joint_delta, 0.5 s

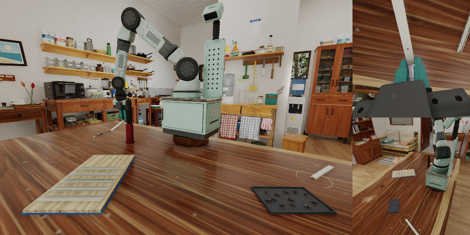R joints 59 43 -9 123 -22 16 -69, 115 -409 103, -19 -9 -98, 43 -91 0, 14. Camera 739 405 270, -82 -55 -16, -56 83 1

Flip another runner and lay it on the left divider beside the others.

R126582302400415630647497
